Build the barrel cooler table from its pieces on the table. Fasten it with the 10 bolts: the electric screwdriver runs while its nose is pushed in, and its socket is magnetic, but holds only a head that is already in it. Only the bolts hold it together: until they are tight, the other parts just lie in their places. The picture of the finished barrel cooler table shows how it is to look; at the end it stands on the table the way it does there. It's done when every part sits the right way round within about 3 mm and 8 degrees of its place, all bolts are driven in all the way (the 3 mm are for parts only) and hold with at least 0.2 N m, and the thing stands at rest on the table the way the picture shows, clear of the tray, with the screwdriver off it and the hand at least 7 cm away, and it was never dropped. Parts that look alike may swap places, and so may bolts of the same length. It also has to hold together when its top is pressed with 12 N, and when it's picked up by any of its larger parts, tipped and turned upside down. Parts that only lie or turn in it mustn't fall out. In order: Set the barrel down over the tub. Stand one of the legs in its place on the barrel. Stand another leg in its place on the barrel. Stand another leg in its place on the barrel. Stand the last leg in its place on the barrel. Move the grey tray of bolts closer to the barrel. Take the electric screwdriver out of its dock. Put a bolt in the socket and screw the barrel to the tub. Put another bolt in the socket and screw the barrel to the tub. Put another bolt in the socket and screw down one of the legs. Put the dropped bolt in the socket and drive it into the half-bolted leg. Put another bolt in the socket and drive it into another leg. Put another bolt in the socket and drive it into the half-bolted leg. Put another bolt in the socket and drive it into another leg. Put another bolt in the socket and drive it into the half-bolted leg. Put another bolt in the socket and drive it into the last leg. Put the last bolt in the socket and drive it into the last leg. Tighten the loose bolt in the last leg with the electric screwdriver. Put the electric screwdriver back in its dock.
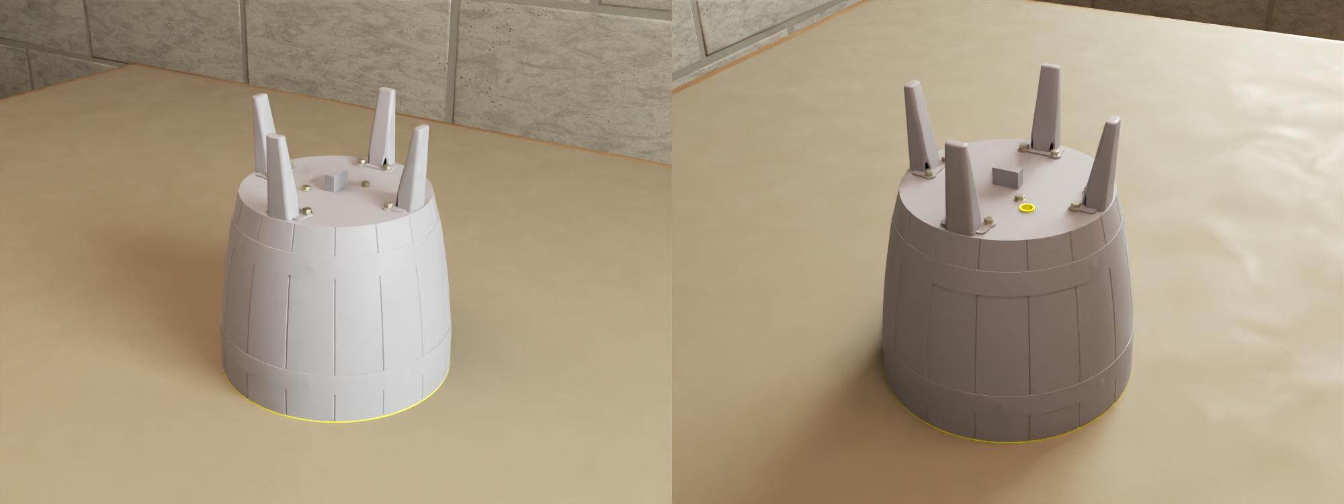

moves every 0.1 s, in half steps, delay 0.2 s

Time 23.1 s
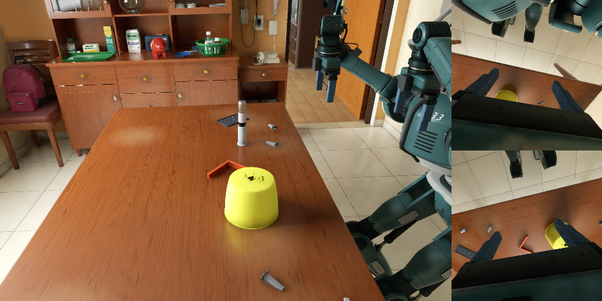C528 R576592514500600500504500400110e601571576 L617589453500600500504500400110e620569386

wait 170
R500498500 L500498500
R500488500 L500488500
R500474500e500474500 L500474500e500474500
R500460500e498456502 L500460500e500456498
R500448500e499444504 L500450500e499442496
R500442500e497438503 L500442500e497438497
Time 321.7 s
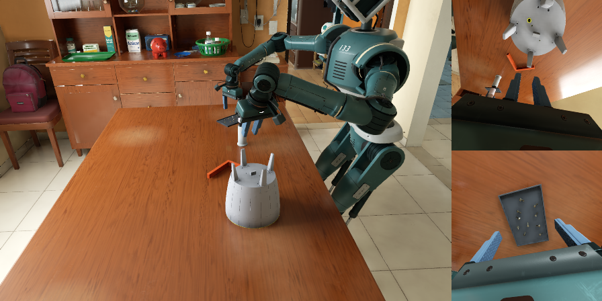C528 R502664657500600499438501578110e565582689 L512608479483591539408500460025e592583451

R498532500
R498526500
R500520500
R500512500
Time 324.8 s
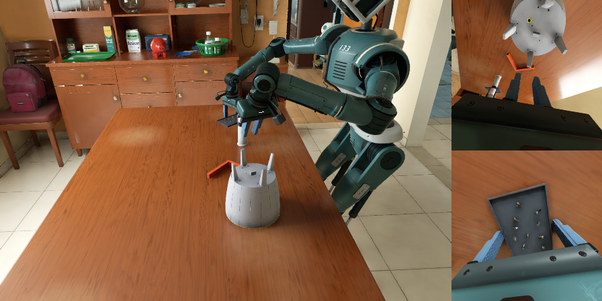C528 R502675657500600499438501578098e563588687 L512608479483591539408500460025e592583451

R500500500500500500490
R500500500500500500490
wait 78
R500498500 L499500496
R500494500 L501500487
R498484500 L502500473
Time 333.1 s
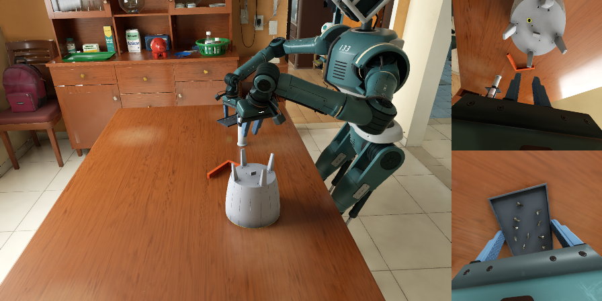C528 R502675657500600499438501578096e563588687 L512608479483591539408500460025e592583451

R498470500 L502500454
R500452498 L503500446
R511436494 L504498450
R534440487 L504498460
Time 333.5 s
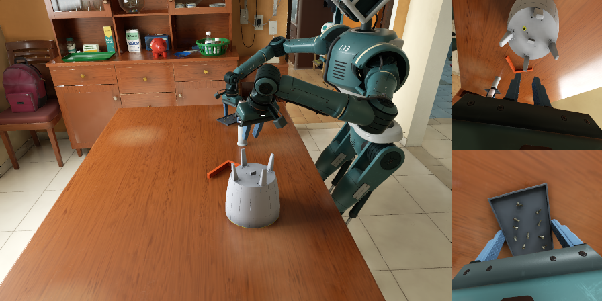C528 R502672657501600499438501578096e564587687 L512609472483591539408500460025e592583450

R567464477 L502498473
R592488470 L503500483
R602496468
R599494464 L502502498
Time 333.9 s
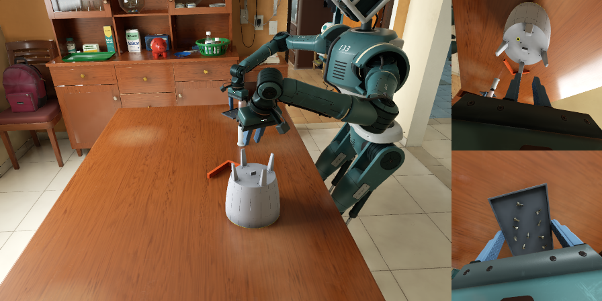C528 R512663654500600500438500578096e569582693 L512608465483591539408500460025e593582450

R598494461
R597494457e522496516
R599496454 Le500500500
R598494450
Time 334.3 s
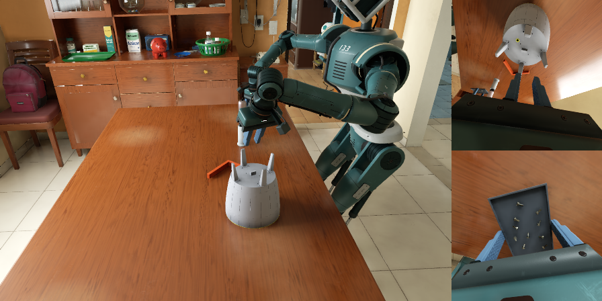C528 R535663645500600500438500578096e578581700 L513609465483591538408500460025e593583450

R596494444
R593498439
R583494429 L500500498
R575494419
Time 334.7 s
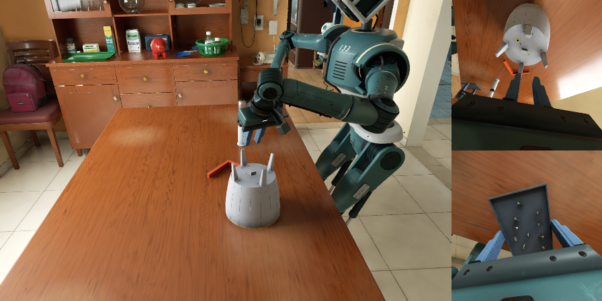C528 R552663635499600500438500578096e579581701 L513608465483591538408500460025e593582450

R558492408
R542494401
R519494398
R504496397
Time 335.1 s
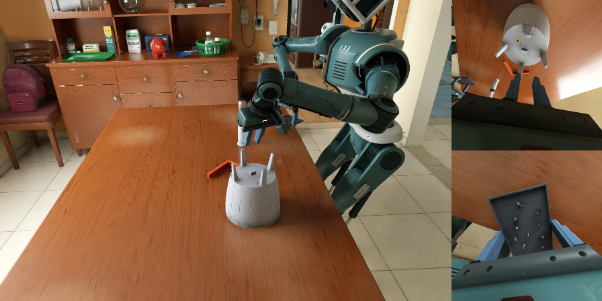C528 R567663615500600500438500578096e564588687 L513608465483591538408500460025e593582450

R488496396
R476496397
R464494399
R456492401e469500404
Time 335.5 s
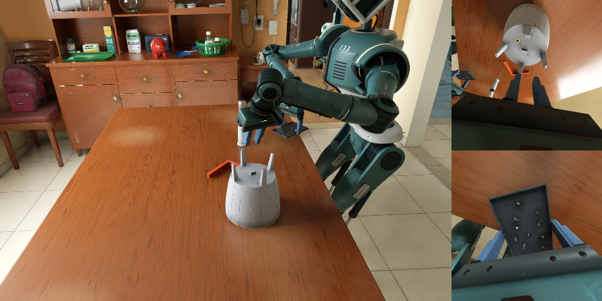C528 R566663596500600500438500578096e553593671 L512608464483591538408500460025e593582450

R450492402
R447492405
R445494407
R446494409
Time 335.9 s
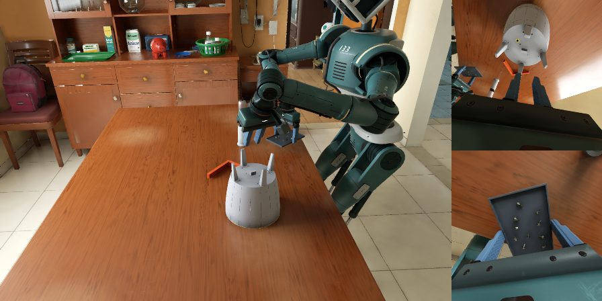C528 R557663575500600500438500578096e546595650 L512609464483591538408500460025e593583450

R445494414
R448494421
R456500436
R465510452
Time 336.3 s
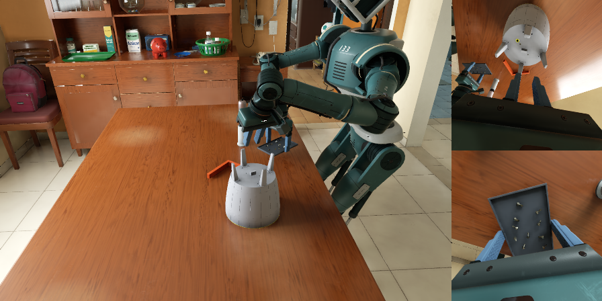C528 R546663556501600500438501578096e545595632 L512608464483591538408500460025e593583450

R478522474
R490528490
R496530501
R498526502
